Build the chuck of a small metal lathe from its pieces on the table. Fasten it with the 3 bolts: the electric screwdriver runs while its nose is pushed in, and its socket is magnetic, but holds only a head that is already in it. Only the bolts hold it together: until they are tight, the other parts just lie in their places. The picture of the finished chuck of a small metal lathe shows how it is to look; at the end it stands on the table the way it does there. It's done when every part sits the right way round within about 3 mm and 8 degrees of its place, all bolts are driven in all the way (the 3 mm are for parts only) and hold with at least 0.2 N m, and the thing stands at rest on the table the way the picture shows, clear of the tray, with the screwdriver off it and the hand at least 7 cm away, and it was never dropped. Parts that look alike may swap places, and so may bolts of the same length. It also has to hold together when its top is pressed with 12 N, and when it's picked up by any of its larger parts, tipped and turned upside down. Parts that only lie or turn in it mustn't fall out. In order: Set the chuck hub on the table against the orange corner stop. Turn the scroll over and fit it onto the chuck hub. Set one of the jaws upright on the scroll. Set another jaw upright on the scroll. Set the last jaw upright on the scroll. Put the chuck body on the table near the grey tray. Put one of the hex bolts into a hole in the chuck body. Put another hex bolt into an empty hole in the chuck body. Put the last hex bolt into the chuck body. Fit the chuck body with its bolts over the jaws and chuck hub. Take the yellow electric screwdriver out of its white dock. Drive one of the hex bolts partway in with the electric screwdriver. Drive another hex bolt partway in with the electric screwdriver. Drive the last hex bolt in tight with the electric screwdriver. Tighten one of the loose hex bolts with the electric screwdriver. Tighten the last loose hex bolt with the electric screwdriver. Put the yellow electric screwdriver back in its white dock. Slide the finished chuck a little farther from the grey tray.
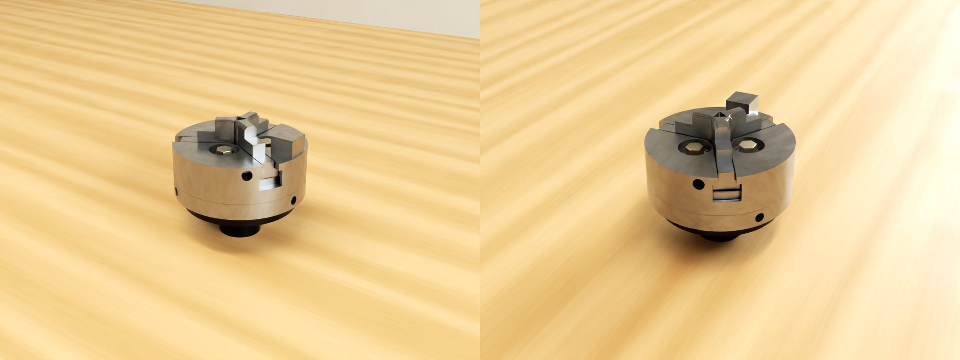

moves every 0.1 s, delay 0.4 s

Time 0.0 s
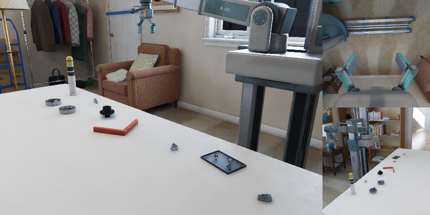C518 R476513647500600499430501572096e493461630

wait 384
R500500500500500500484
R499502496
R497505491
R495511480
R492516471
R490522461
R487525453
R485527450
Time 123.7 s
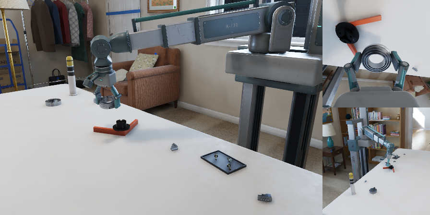C518 R447573494502599514413495549075e469512490

R506508478495523502500
R506514477495522502500
R505520479495521501500
R504523482495518501500
R503520487496514500500
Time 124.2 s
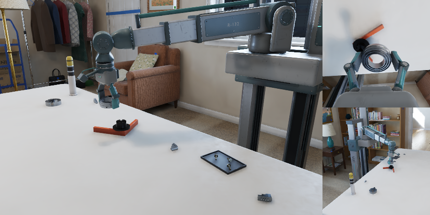C518 R449571484501600507434495575075e472511485

R502514490497510500500
R500507494
R500502497
hold
hold
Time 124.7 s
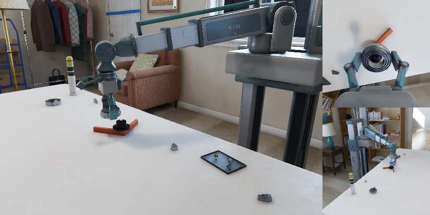C518 R450580476500600500456500590075e474519482

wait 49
R502499501
R508501504500500498500
R514502506500500497500
R518504508500500495500
R519504508501501496500
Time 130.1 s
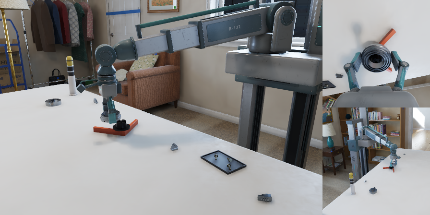C518 R451581475500600499459501591075e474519482

R516506507
R512506505
R507505502500500499500
R503503501
R502502500
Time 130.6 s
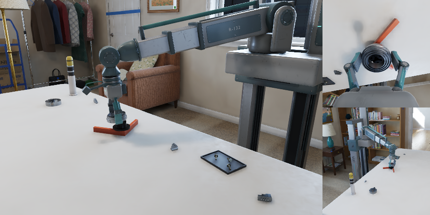C518 R458583478505600500460502592075e477521484

R502501501
R502501501499500501500
R501501501499500503500
R500501501498500505500
R500502501498500507500
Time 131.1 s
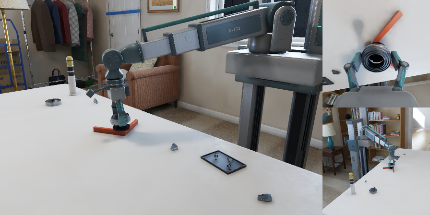C518 R459585479506600500460503592075e479523485

R500503501497500508500
R500505500497500507500
R500506500498500505500
R500507499
R500507499
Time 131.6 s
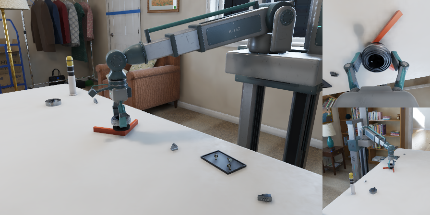C518 R459587479498600497460502592075e483524486

R501506499
hold
R501501500
hold
hold
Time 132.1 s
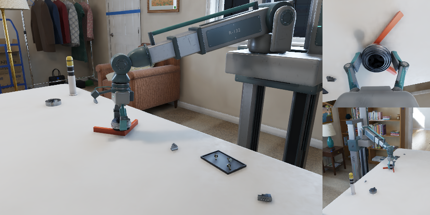C518 R459590479494600495460502592075e485526487

hold
hold
hold
hold
R500500500500500500517
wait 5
R500499500
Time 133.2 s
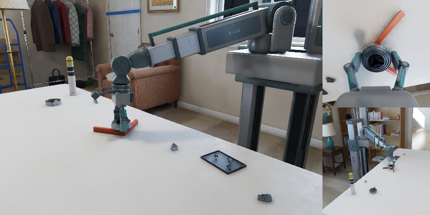C518 R459590479494600495460502592086e485527487

R500495500
R500488500
R501480500
R501475500
R501475500
R500478499
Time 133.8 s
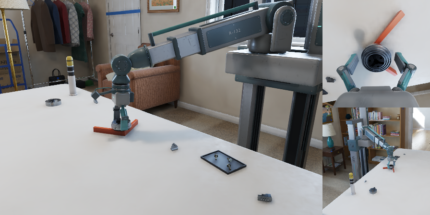C518 R459589479494600495460502592093e485526487

hold
hold
R500498500
hold
hold
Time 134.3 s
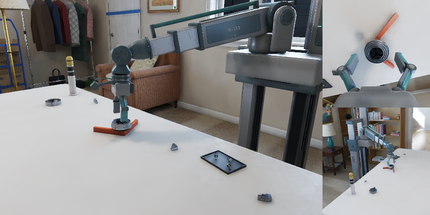C518 R460580479494600495460502592093e486518487

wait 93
R499500502500500500486
R497498507500502500500
R493495514500505500500
R487489524500509499500
R481484534500513499500
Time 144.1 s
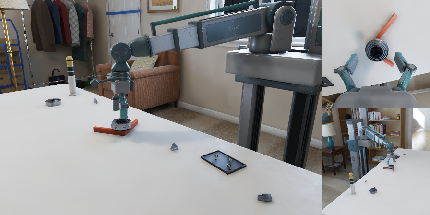C518 R460579479494600495460502592093e486517487

R476481543500516499500
R473481549500519499500
R471484554500520499500
R471489556500521499500
R471494558500521499500
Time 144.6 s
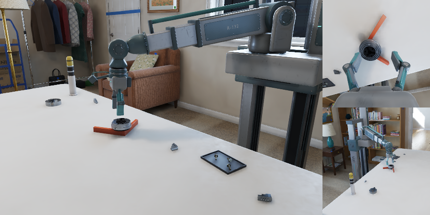C518 R455575487495600496470503595079e481514496

R472499558501521499500
R472501557501521499500
R471501556501522499500
R471502557501522499500
R472504558500522499500
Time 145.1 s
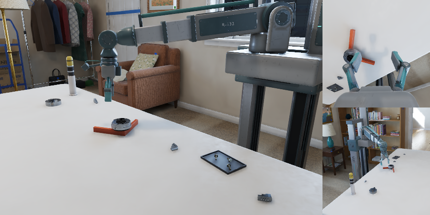C518 R442570512495600497502504600079e469510515

R473507557500521499500
R473509556500521499500
R473511554501521499500
R473513553501521499500
R474516554501520499500
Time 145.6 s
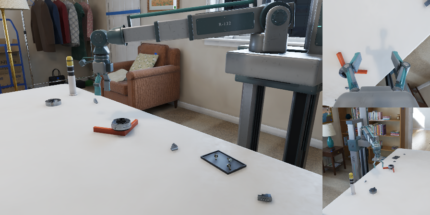C518 R431571534496600498530503595079e456511535

R474519555500520499500
R473523554500520499500
R474526552500519499500
R476527548501517499500
R480526543501515499500
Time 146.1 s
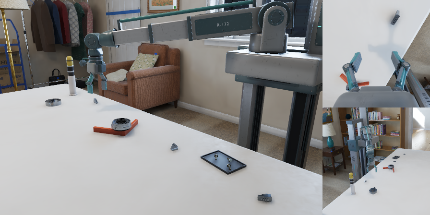C518 R419576557498600499557502582079e443517554

R485520533501512499500
R490513523500508500500
R495507512
hold
hold
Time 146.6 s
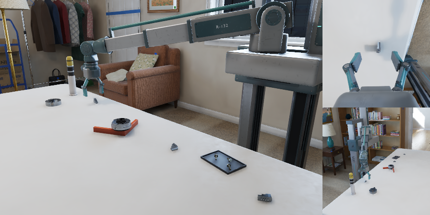C518 R409587577499600500576501565079e432526572

hold
hold
hold
hold
hold
hold
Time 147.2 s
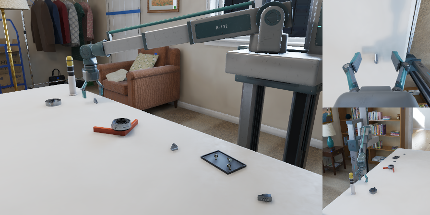C518 R407589582499600500579501561079e431528575

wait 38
R499499502501501500460
R498497507503501500460
R496493516505502501460
R494488527509503502460
R494484534513504504500
R496482533517504505500
R498483526519504507500
R501486516520504508500
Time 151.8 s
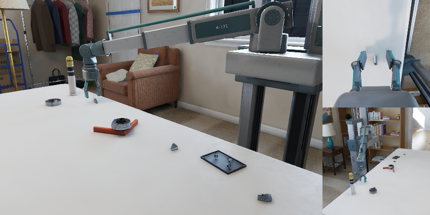C518 R406587587498600507581498558031e431526576

R503489507521503510500
R505492500521502511500
R507494495520500512500
R508496490519499513500
R510498484518497514500
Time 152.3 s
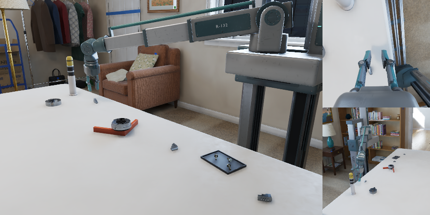C518 R406581596489593534585492552028e435523572

R512500476517495515500
R513503467516494515500
R514507458513493514500
R514510452511493512500
R514512451508493510500
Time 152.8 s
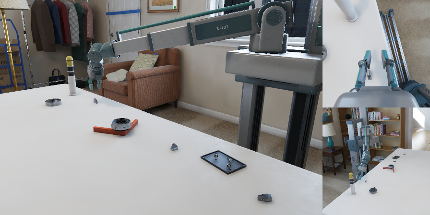C518 R409580592473579554585494552028e448529555

R512513459505494507500
R508514473503496505500
R503513486
R501509495500499501500
hold
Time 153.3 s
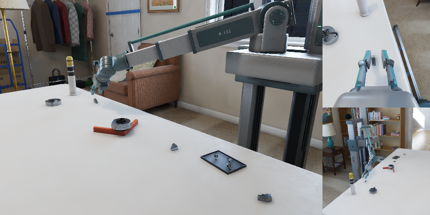C518 R415583573455564562580499560028e464539535

hold
hold
hold
hold
hold
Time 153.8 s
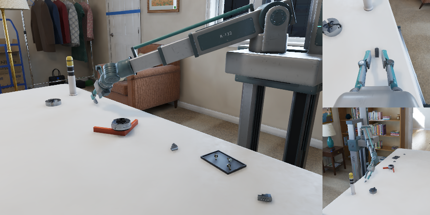C518 R416587570452562562579500561028e467543532

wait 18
R500502500
R499506501
R499510502
R498513503
R498514503
R499513503
R499510502
R500506501
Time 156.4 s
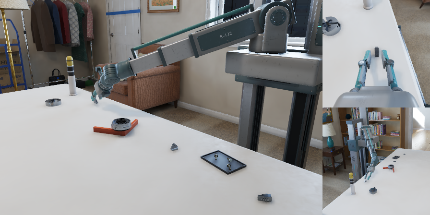C518 R415589570452562562579500561028e466545533

hold
hold
R500501500500500500480
hold
hold
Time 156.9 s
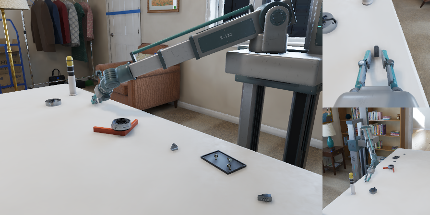C518 R415593571452562562579500561028e466548533

R500500500
hold
hold
hold
R500500500500500500490
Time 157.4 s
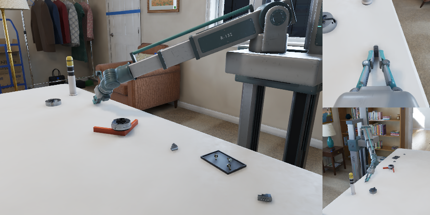C518 R415593571452562562579500561012e466549533

hold
hold
hold
hold
hold
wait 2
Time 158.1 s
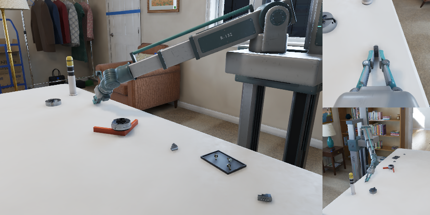C518 R415593571452562562579500561011e466548533

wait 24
R500498500
R500492500
R500486500501500498500
R500485501504498493500
R499487500508497488500
R498491500510495484500
R498494500511494483500
R498497500511494481500
R498498501511494481500
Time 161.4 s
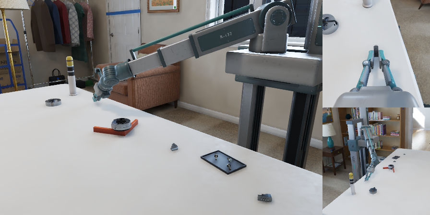C518 R415589571456563564577490563011e464544533

R498499500510494480500
R499499500510494480500
R499499500509494479500
R498500500509494479500
R498500501508494478500
